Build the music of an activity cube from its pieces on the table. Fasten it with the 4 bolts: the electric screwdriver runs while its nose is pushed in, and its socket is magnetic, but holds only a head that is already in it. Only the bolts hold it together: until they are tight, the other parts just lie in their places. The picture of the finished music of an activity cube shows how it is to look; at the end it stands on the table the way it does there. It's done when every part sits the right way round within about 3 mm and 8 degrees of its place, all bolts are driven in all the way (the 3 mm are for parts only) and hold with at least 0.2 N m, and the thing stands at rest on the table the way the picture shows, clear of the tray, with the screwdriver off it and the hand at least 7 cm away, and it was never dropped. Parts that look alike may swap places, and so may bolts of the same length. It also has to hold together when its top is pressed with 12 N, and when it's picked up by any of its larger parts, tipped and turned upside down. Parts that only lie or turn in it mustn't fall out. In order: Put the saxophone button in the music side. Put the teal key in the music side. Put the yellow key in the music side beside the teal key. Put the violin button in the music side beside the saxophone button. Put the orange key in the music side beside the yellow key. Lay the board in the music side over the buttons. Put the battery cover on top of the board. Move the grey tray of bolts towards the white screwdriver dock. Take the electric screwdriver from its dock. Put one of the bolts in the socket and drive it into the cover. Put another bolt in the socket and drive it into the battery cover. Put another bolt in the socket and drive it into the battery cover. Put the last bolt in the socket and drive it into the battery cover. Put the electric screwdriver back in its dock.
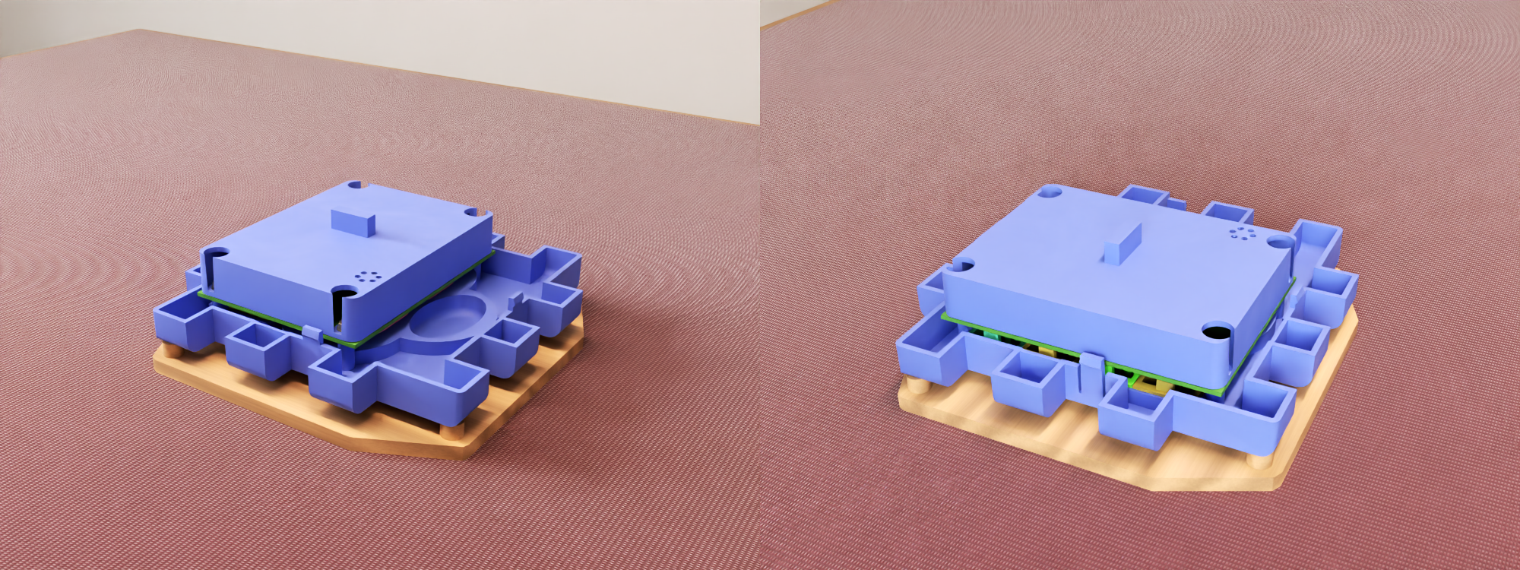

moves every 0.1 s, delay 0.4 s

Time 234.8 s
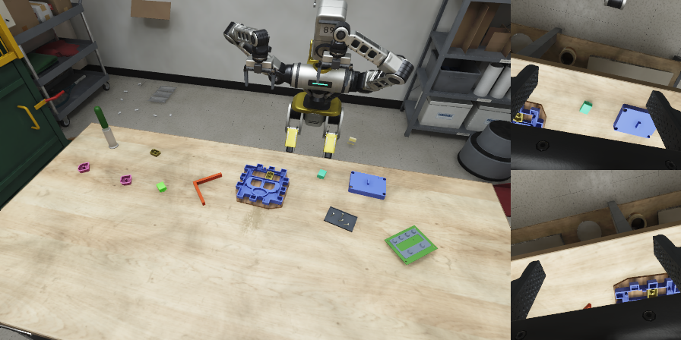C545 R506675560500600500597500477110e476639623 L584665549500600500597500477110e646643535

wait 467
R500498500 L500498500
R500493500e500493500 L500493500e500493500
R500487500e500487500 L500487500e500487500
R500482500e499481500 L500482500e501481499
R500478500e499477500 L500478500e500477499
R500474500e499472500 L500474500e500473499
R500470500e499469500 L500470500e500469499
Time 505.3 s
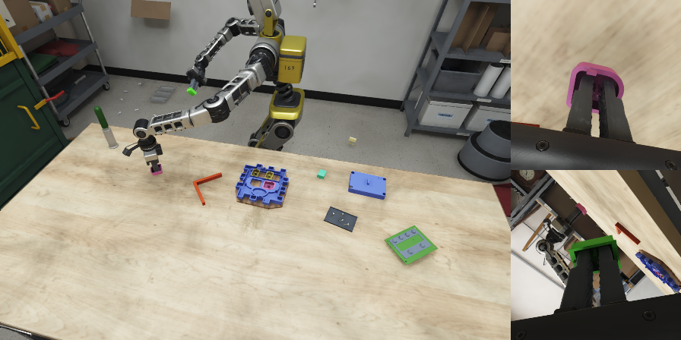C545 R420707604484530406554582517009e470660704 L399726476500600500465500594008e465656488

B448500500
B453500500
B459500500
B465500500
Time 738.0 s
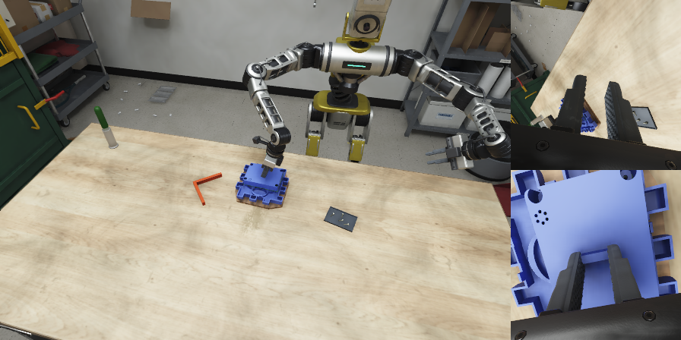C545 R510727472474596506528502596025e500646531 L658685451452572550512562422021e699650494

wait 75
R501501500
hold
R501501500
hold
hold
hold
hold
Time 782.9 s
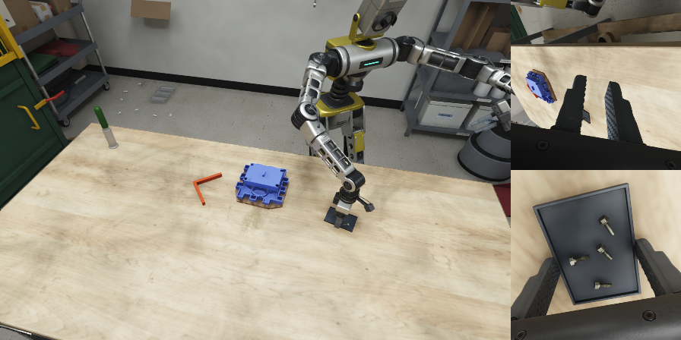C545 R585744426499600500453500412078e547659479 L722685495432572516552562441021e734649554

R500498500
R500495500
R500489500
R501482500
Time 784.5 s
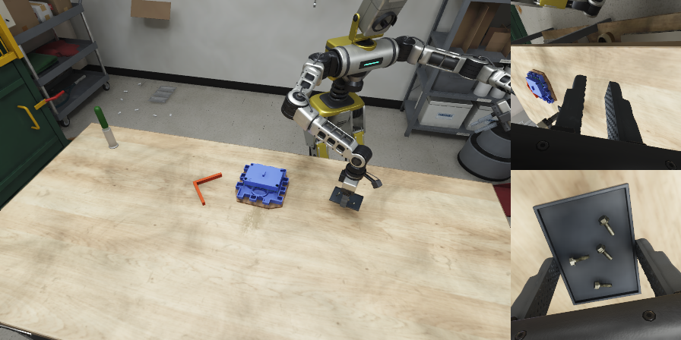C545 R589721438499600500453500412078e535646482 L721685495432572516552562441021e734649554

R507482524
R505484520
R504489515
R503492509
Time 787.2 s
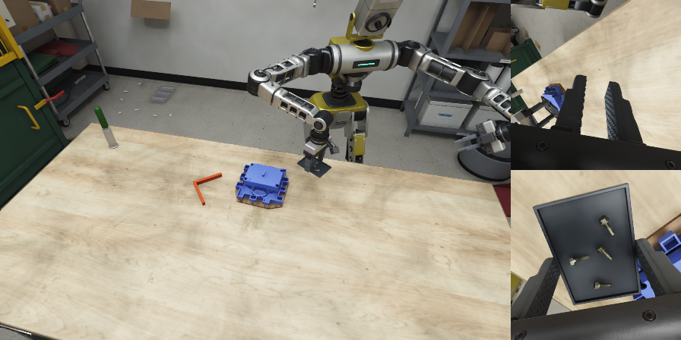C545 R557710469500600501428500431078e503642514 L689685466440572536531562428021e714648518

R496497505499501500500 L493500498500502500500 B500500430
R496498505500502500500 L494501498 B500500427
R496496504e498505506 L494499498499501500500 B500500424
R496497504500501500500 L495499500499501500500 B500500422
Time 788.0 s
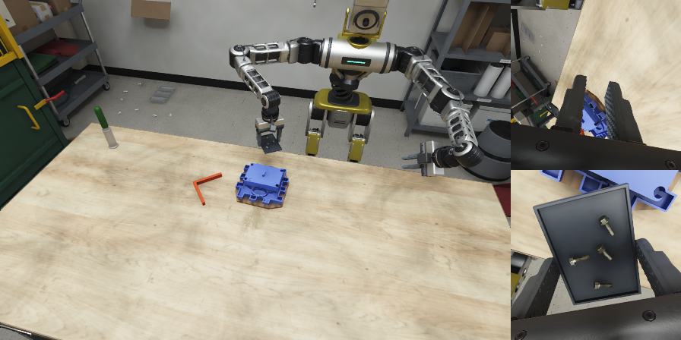C545 R511710509499600501404500473078e483643578 L625685444464572560493562422021e662646479

R499498503500501500500 L497501501500501500500e494496502 B500500415
R500495502 L498499500 B500500414
L495496502500500502500 B500500414
R501498501 L494495503501500504500 B500500414
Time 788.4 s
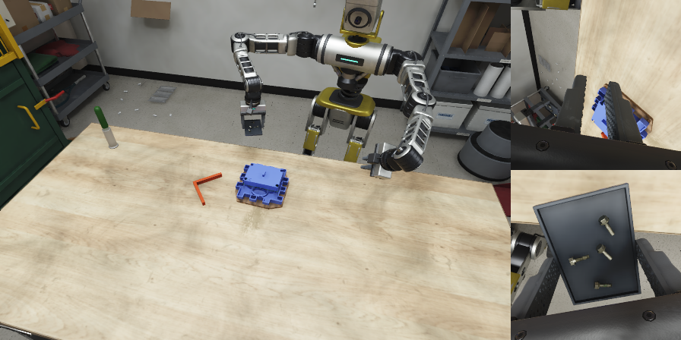C545 R495710539500600501400500499078e486642613 L589685446481572567473562426021e631645471

L497496501501500502500 B500500414
L501500500 B500500415
L505505497498500497500 B500500416
R500497499 L506505495 B500500417
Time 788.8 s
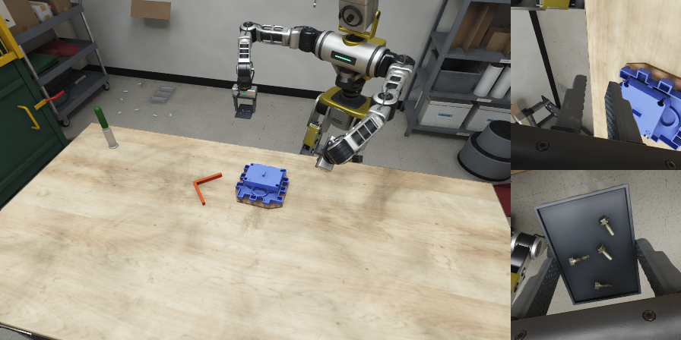C545 R487710572500600501403500526078e499641645 L552684458499571570453562437021e600643471

R500497498 L504502497499499499500 B500500418
R500497497 L503500498 B500500420
R500496496500499500500 L503500497 B500500422
R499496496 L502499497e505504492 B500500424
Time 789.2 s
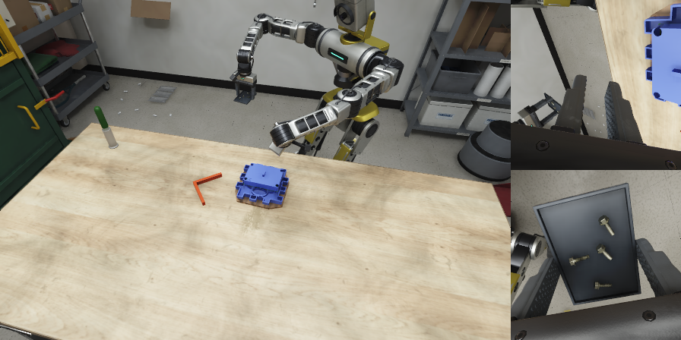C545 R489710601500600501412500547078e513642666 L526684475516571568440562449021e578643476

R499497496500499500500e498503498 L503499496500499501500 B500500426
R499497496500499500500 L503499495500498500500e506504490 B500500429
R497495495500499501500e496496497 L503499495 B500500432
R497497495500499500500 L504501494500499500500e505506490 B500500436
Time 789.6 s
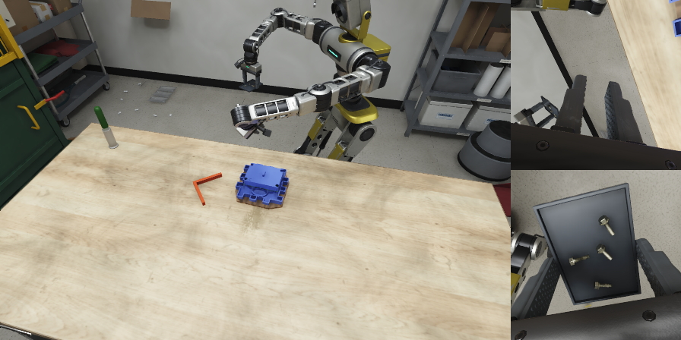C545 R498710633501600501427500569078e542643692 L501685501534572561430562466021e550644489

R496497494500498500500e494495496 L504499493500499500500 B500500439
R498498494500498500500 L503500492500498500500e505507488 B500500443
R495495494e494495497 L503499493 B500500446
R496498494500498500500 L503501492500498500500e504505488 B500500450
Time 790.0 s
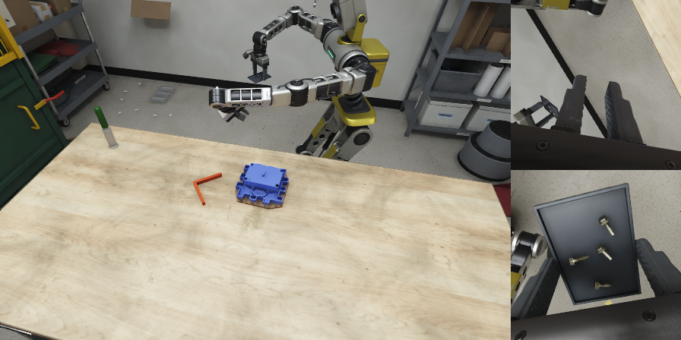C545 R510710655501600501443500582078e565643703 L487685525545572553424562480021e533645500

R494497494e492495497 L503499492 B500500454
R495498494500498499500 L503501491500498500500e504507488 B500500459
R493495494500498500500 L502499490 B500500464
R495498493500498500500 L502502489500498500500 B500500468
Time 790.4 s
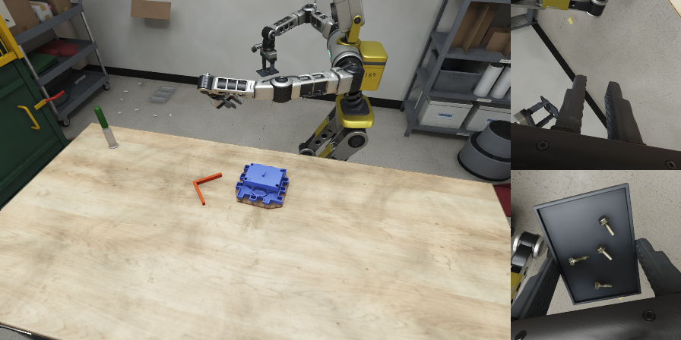C545 R521710668501600500454500589078e579643708 L481685542551572547422562490021e524646507

R493497493500498501500 L502499490500497500500 B500500472
R493497494500498500500 L503499490 B500500477
R493497494500498500500 L502500489501498500500 B500500483
R493496493500498500500 L502500489501498500500 B500500487
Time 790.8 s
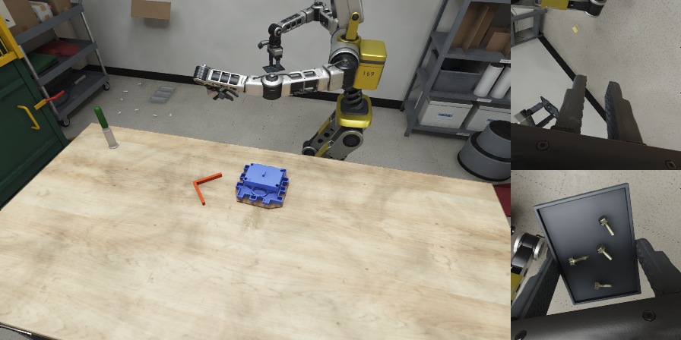C545 R530710677501600500463500593078e592641710 L477685556556572541421562498021e516648514

R493496493500498500500 L502500489500498500500 B500500492
R493497493500498500500 L502500489500498500500
R493498494500498501500 L502500490500498500500 B504500500
R494497495500498501500 L501500492500498500500 B511500500
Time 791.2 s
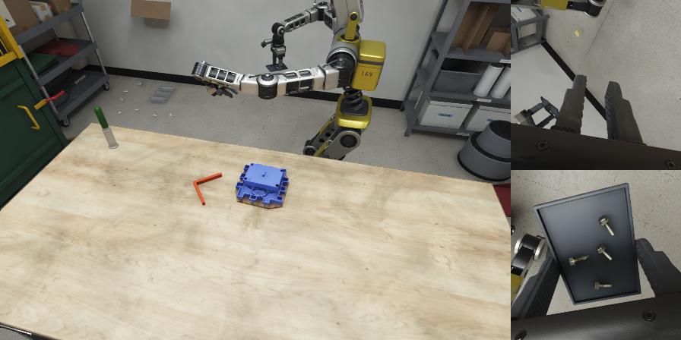C545 R534710680501600500467500594078e597642710 L476685561557572539421562502021e513648515

L500500496 B519500500
R498498499 L500501498 B526500500
B533500500
B540500500
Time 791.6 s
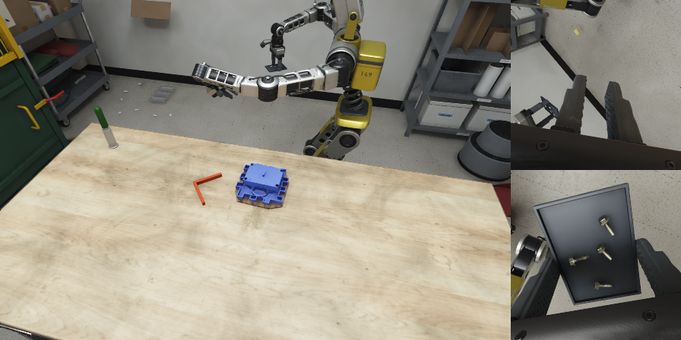C545 R532710679501600500465500594078e595642710 L477685559556572540421562500021e513649511

R499497500 L499500500 B546500500
B552500500
B557500500
B561500500
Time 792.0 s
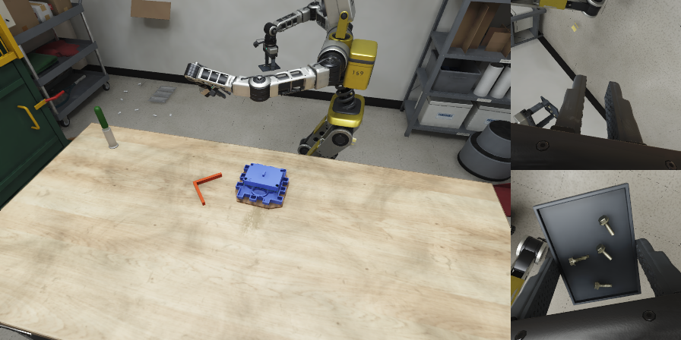C545 R518710682500600500464500593078e579642714 L465685561556572541421561499021e499649514

B564500500
B567500500
B569500500
B571500500
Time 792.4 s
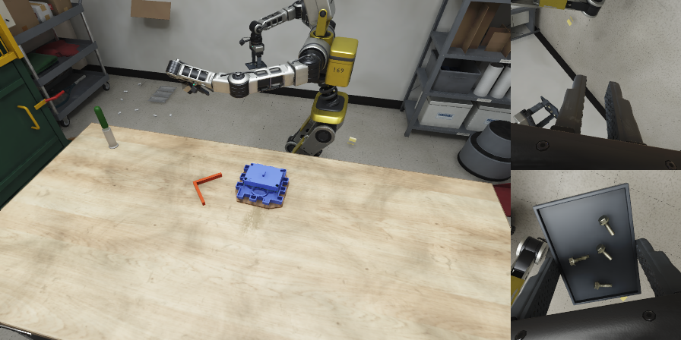C545 R499710688500600500464500593078e562642720 L445685568556572541421562499021e482649520

B571500500
B570500500
B569500501
B567500501
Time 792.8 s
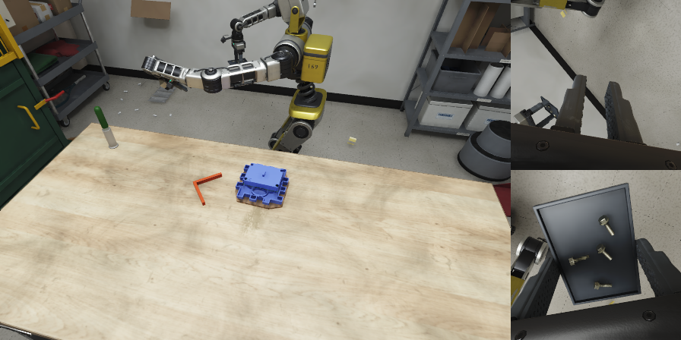C545 R467710698500600500464500593078e527642731 L414685578556572541421562499021e447649532

B564500500
B560500500
B556500500
B551500500
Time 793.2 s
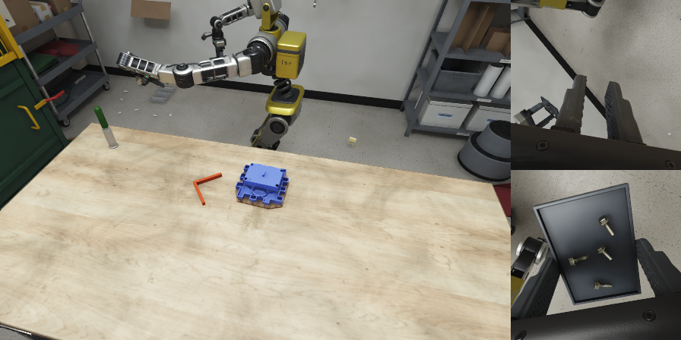C545 R438710708500600500464500593078e498642740 L384685587556572541421562499021e418649541

B545500500
B539500500
B532500500
B525500500
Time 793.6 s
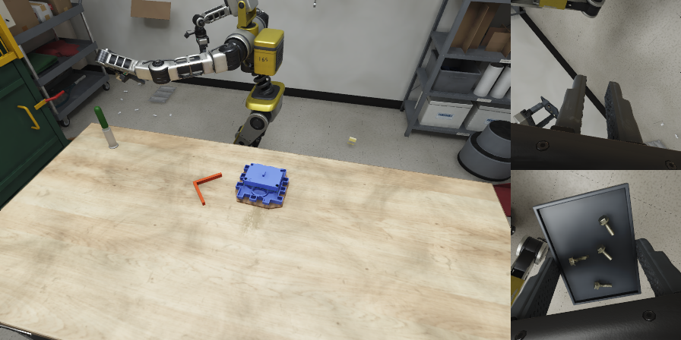C545 R413710716501600500464500593078e474642748 L360685595556572541421562499021e394649549

B517500500
B510500500
hold
hold
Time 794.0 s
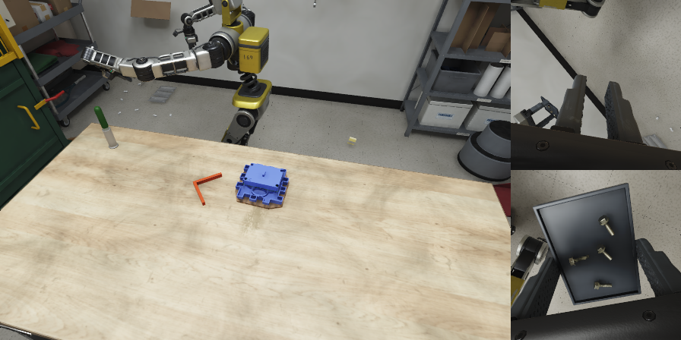C545 R398710721501600500464500593078e460642753 L344685600556572541421562499021e380649553

hold
hold
hold
hold
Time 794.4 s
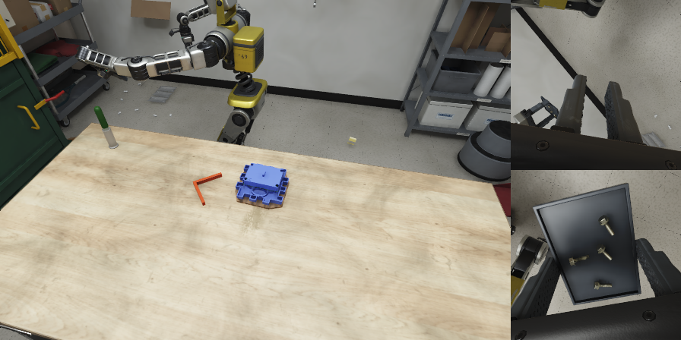C545 R394710722501600500464500593078e458642753 L341685601556572541421562499021e378649554

hold
hold
hold
hold
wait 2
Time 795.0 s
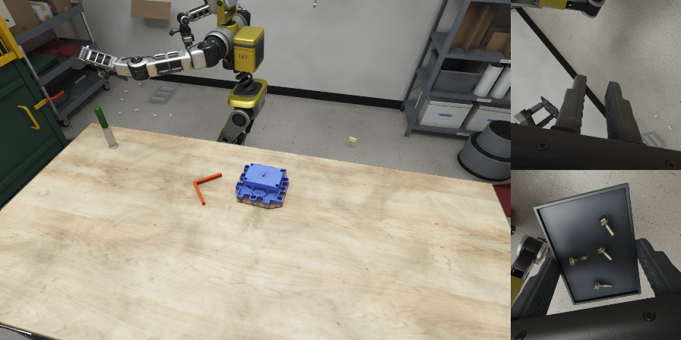C545 R394710722500600500464500593078e458642753 L341685601556572541421562499021e378649554

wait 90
L500500499500500500534
L499499496500500501500
L498498491499501503500
L497496482498503506500
L495494473497504509500
L492492465496504511500
L491491460496505512500
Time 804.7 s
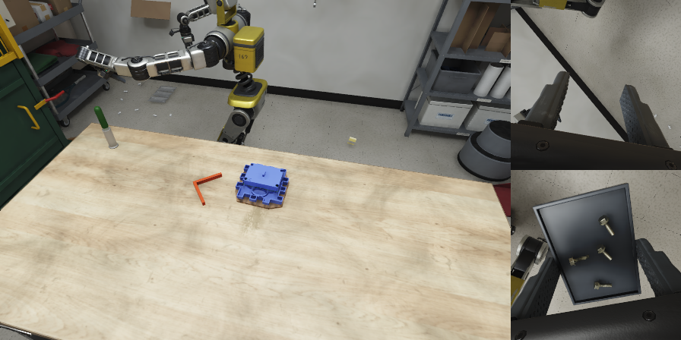C545 R394710722500600500464500593078e458642753 L341685601556572541421561499055e378649554

L489490458496505512500e508485483
L488490458495505512500
L489489457495505511500
L490490456495505510500
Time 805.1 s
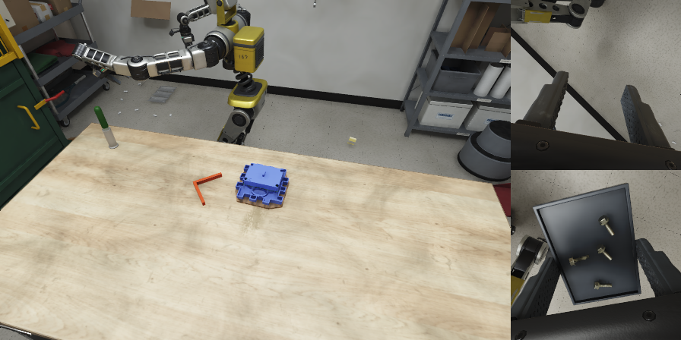C545 R394710722500600500464500593078e458642753 L338682590548581535414551501055e380645548

L489489455495505511500
L487489454494506511500
L486490454494506511500
L487492453493506512500
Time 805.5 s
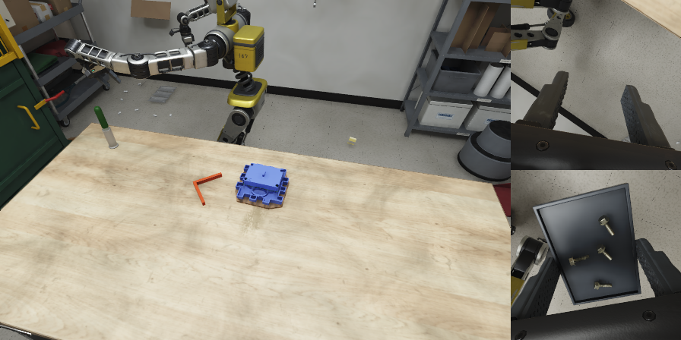C545 R394710722500600500464500593078e458641753 L333678571535590526407535505055e383640541

L489497455492507513500
L490503459491508514500
L491506470492507512500
L494506481495505508500
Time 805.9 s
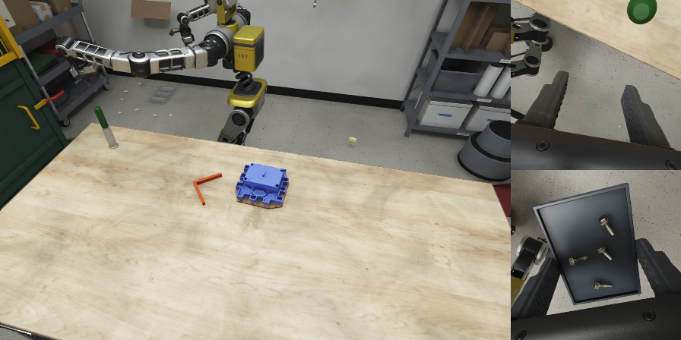C545 R394710722500600500464500593078e458641753 L327673549520597514402518512055e387635536

L498504491497503504500
hold
L500500499
hold
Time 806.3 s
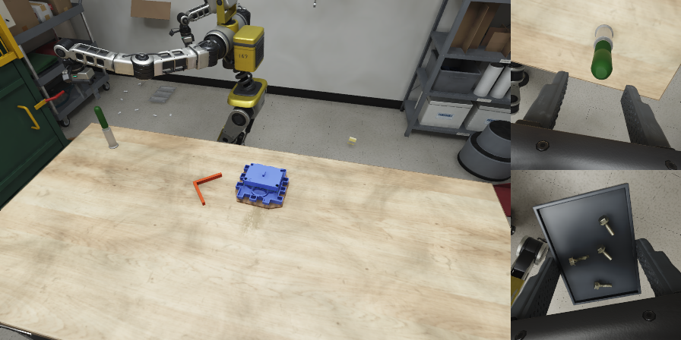C545 R394710722500600500464500593078e458641753 L323674534504600503402504520055e391636530

hold
hold
hold
hold
